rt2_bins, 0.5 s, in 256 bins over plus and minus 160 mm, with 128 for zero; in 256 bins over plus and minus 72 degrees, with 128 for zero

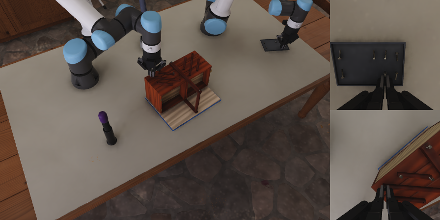R 357 -159 205, -1 -3 -100, 57 82 -3, 5. L 413 677 29, -1 0 -100, 42 91 0, 3. Camera 1093 -509 1119, -48 27 -83, 49 87 0

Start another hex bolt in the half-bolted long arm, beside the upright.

0 128 128 128 128 128 39 255 128 128 128 128 128 128 246
